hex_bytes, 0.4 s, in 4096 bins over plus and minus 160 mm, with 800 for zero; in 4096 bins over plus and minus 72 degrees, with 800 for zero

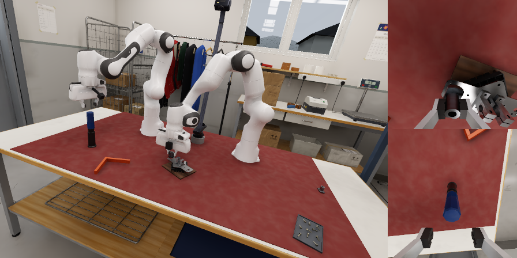R -543 315 1032, 0 100 0, -44 0 -90, 56. L -56 510 942, 1 100 1, 92 0 -39, 18. Camera 576, 5 35 94, 99 -13 0

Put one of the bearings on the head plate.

8007FF8008008008004D180180082A7FE7F280EFE8
